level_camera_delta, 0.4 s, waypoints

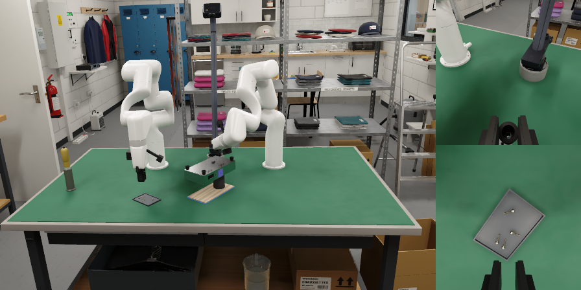R -370 672 1602, 0 100 0, -7 0 -100, 14. L -18 599 1761, -32 48 82, 93 0 37, 19. Camera 797, -1 32 95, 100 3 0

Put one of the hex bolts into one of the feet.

R500500500500500500500 L493523499501501500492
